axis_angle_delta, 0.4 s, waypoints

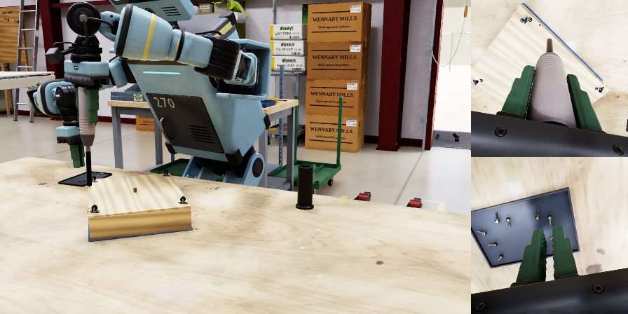R 426 -116 824, -2 3 -100, 97 26 -1, 9. L 627 239 1023, 3 -3 -100, -10 -100 3, 34. Base. Camera 1254 1145 1168, -77 -60 -22, -61 79 -1

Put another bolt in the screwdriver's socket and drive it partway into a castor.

right position: 0.1 -1.4 -2.8; rotation: -0.90 -0.33 -0.27 7.2; gripper: 1.0
left position: 3.0 1.9 -1.8; rotation: 0.34 0.24 0.91 5.3; gripper: 0.1
base: 0.0 0.0 0.0
